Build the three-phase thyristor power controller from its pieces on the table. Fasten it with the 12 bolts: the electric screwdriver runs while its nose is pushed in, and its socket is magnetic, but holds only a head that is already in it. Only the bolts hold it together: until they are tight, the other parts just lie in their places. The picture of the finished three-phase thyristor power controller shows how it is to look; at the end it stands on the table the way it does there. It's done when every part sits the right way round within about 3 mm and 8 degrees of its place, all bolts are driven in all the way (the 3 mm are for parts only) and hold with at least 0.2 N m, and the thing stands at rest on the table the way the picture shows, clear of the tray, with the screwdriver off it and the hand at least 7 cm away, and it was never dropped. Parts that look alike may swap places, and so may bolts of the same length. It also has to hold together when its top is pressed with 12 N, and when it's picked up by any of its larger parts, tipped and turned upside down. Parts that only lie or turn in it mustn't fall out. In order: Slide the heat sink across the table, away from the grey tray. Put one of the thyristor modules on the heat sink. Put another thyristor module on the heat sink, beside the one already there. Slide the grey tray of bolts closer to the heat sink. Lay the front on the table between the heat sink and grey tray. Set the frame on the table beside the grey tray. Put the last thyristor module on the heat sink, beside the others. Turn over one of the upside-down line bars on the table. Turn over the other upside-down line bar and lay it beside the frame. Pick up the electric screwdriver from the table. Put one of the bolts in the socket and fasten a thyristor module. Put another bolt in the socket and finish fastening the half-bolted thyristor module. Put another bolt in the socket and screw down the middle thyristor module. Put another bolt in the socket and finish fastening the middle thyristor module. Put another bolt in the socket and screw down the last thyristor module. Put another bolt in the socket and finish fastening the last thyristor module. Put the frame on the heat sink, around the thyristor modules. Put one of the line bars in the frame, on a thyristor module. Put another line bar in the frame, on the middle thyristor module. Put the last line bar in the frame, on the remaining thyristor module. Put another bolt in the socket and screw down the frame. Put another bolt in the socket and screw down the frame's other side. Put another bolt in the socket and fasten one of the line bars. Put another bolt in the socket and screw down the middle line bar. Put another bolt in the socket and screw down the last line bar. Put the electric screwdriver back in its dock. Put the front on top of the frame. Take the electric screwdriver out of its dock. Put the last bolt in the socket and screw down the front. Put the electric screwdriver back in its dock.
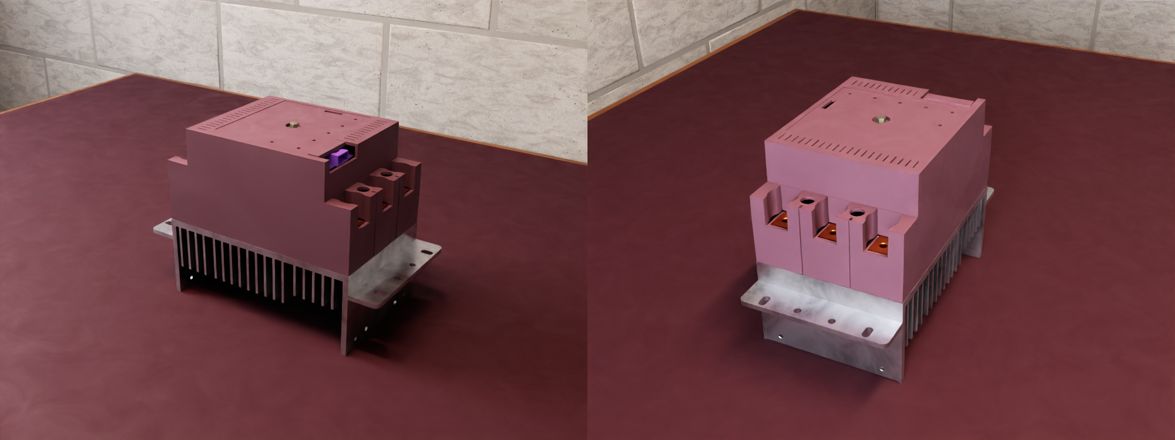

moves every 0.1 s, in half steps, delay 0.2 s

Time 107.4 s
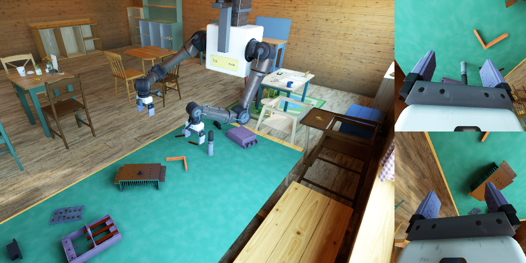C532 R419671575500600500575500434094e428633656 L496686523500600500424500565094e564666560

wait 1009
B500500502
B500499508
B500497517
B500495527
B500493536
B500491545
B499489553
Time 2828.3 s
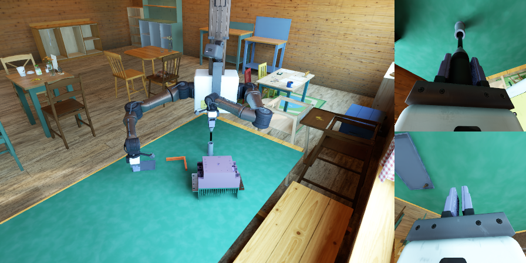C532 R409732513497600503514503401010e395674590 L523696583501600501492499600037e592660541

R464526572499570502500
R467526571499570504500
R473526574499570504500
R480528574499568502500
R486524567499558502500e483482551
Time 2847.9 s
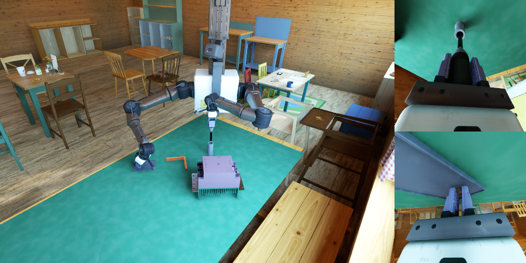C532 R403753546457588520456499410011e390678603 L523696583501600501492499600037e592660541

hold
hold
R500500500
R502488501
R502472501
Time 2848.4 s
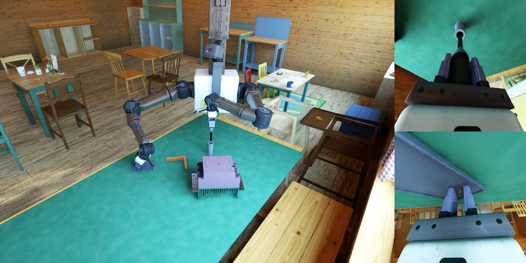C532 R403753546457588520456499410017e390678603 L523696583501600501492499600037e592660541

R501450498
R501442496e492472506
R501462498
R500486500
R502500501
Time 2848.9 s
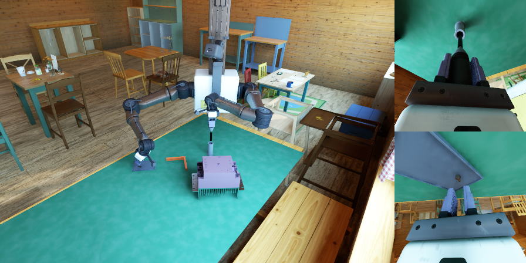C532 R403744546457588520456499410017e388675604 L523696583501600501492499600037e592660541

hold
hold
hold
hold
hold
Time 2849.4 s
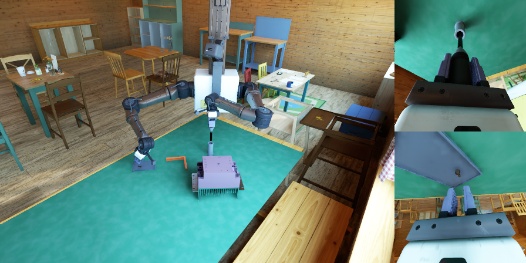C532 R404743546457588520456499410017e388674604 L523696583501600501492499600037e592660541

hold
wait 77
R500500500500500497493
R493504502491496480500
R486506504482492459500
R480506509478492448500
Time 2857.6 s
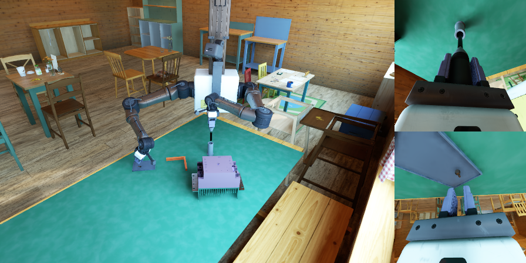C532 R404743546459589520456500410017e388674605 L523696583501600501492499600037e592660541

R481504507477492447500
R489502501483494465500
R497500497492498485500
hold
hold
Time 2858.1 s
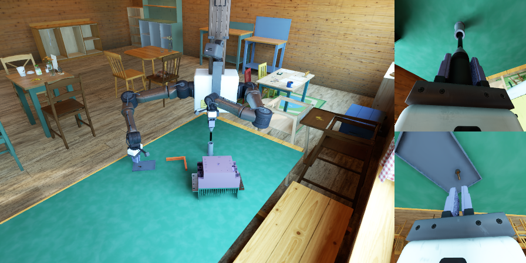C532 R400744547493600502462500407009e383669619 L523696583501600501492499600037e592660541

hold
hold
hold
hold
hold
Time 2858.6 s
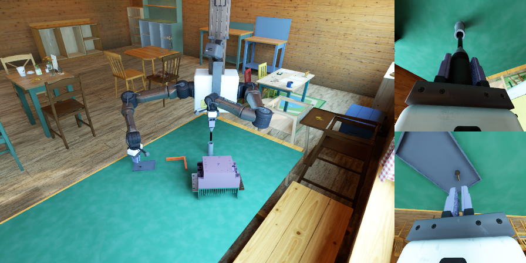C532 R400744547494600502462500407009e383668619 L523696583501600501492499600037e592660541

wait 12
R500502500
R502512501
R500526503501498498500
R500538503
R500540500
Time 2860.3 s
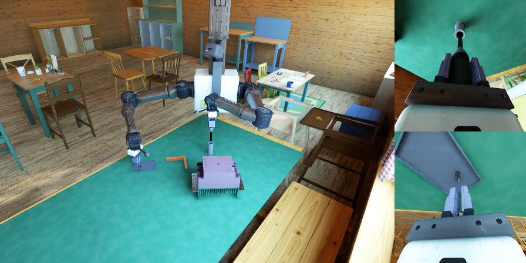C532 R400746547494600502462500407009e383669619 L523696583501600501492499600037e592660541

R500532500500502500500
R500520500
R500516500
R500514500
hold
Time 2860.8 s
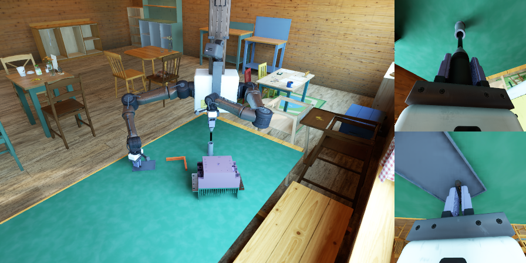C532 R400754548495600503462501408009e384672617 L523696583501600501492499600037e592660541

hold
R500502500500500500491
hold
hold
hold
hold
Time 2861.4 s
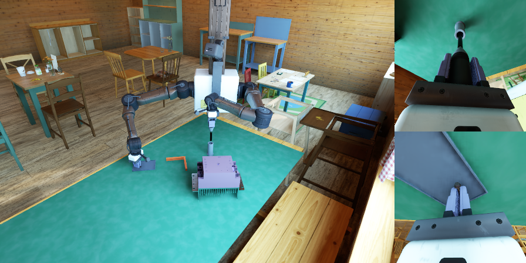C532 R400755547495600503462500408005e384672617 L523696583501600501492499600037e592660541

hold
R500496500
R500484500
R500464500
R502438501
R502432501
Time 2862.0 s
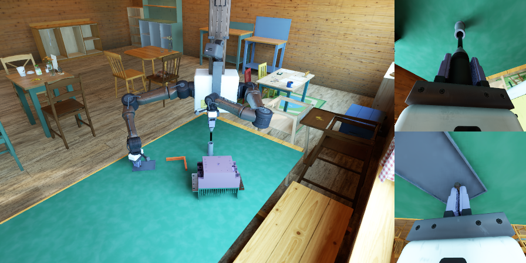C532 R400754548495600503462501408004e384672617 L523696583501600501492499600037e592660541

R502458501
R500486500
hold
hold
hold
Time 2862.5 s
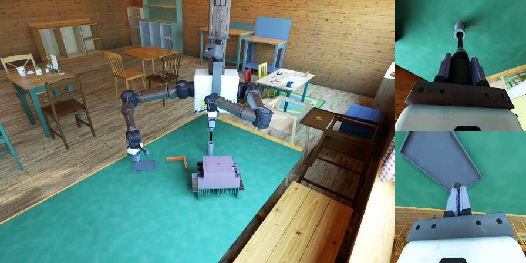C532 R400743548495600503462500408004e382668620 L523696583501600501492499600037e592660541

hold
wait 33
R503500500498498499500 L487496494498502506500
R507500501495494496500 L465496486497504516500
R510500500492490494500 L438498477495508527500
R512500502489488491500 L415506471492510538500
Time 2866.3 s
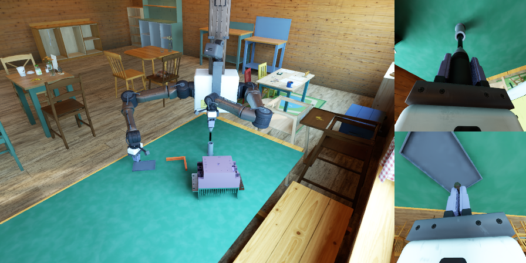C532 R401743548495600502463500407004e382668620 L521696582498600500493500600037e592660541

R515500504489486488500 L403514466490510544500
R515498507489486488500 L402518465490510544500
R516498506488486490500 L403522464489510545500
R515500504488486490500 L404526465487510547500
R517502504488486490500 L406532466487510547500
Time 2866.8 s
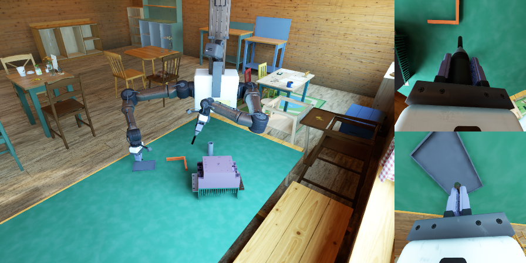C532 R404743549504600492474494404004e381666624 L498699574464593494501506600037e588668542

R517502504488486490500 L409536466486510545500
R519500505485484490500 L409540466484508547500
R518500507485484490500 L413544467482508547500
R516500506486486491500 L419552469483508546500
R516500506486486491500 L425558469484506544500
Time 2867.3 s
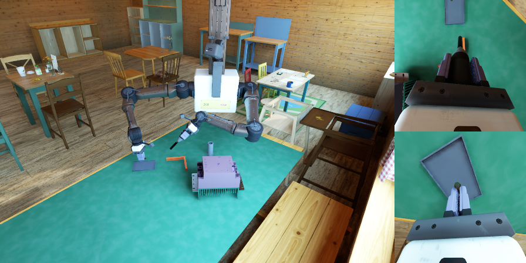C532 R409743550515597482486484402004e381664629 L474709565429570488504520598037e584686546

R517500504485486493500 L434556474486504535500
R516500506485486493500 L443548481491502524500e473552530
R515500504487488494500 L453532487494502513500
R512500502489490494500 L462520492
R507498501493494496500 L475510495
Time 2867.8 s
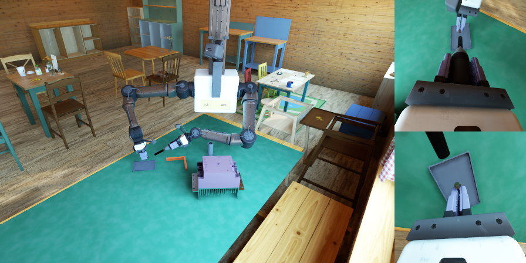C532 R413743552524593472497472404004e380663633 L456723558412544485500532595037e579705555

L488504498
R502500501498500499500
hold
R500498500
hold
